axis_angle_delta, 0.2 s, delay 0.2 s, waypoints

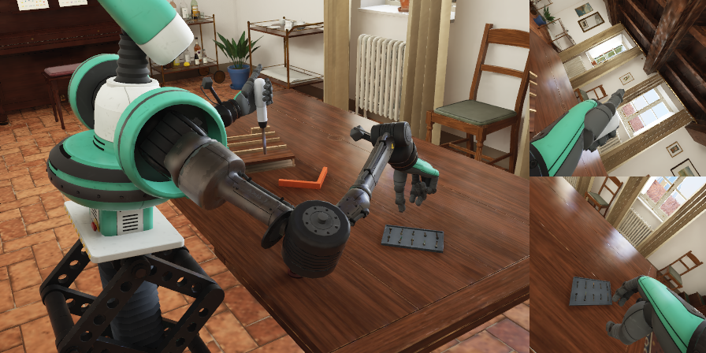R 560 -286 153, 1 1 -100, 98 17 1, 36, tips 14 21 124, 23 72 126, 6 72 126, -10 40 66, -21 39 59. L 518 205 334, 79 -56 26, -56 -82 -6, 0, tips 66 -96 78, 21 -41 86, 5 -35 78, -11 -33 73, -28 -42 76. Base. Camera -230 -1033 706, 44 79 -41, 86 -50 -4

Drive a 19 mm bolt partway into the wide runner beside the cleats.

right position: 0.0 0.0 0.0; gripper: 3.5; thumb: 0.0 0.0 0.0; index: 0.0 0.0 0.0; middle: 0.0 0.0 0.0; ring: 0.0 0.0 0.0; little: -0.1 0.0 0.0
left position: 2.4 9.3 0.5; rotation: 0.05 0.13 0.99 11.5; thumb: -0.2 0.1 0.2; index: 0.0 0.0 -0.7; middle: 0.0 -0.2 -0.7; ring: 0.0 -0.1 -0.4; little: 0.0 -0.1 -0.2
base: 0.0 0.0 0.0
